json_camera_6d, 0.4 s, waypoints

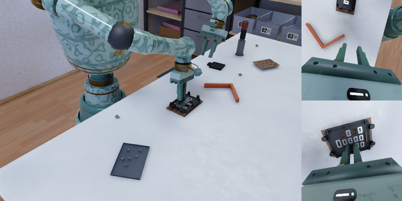R 129 -15 1201, -1 91 41, -64 31 -71, 11. L 258 -215 1305, -28 93 24, -75 -37 55, 32. Base. Camera 1446, 0 -83 -55
{"right": {"position": [0.129, -0.015, 1.201], "rotation": [0.770, 0.264, -0.580, -0.638, 0.309, -0.706], "gripper": 0.011}, "left": {"position": [0.258, -0.215, 1.305], "rotation": [-0.603, 0.022, -0.797, -0.746, -0.370, 0.554], "gripper": 0.032}, "base": [0.000, 0.000, 0.000]}

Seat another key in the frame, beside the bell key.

{"right": {"position": [0.128, -0.013, 1.202], "rotation": [0.771, 0.338, -0.540, -0.637, 0.400, -0.659], "gripper": 0.007}, "left": {"position": [0.258, -0.215, 1.305], "rotation": [-0.603, 0.022, -0.797, -0.746, -0.370, 0.554], "gripper": 0.032}, "base": [0.000, 0.000, 0.000]}
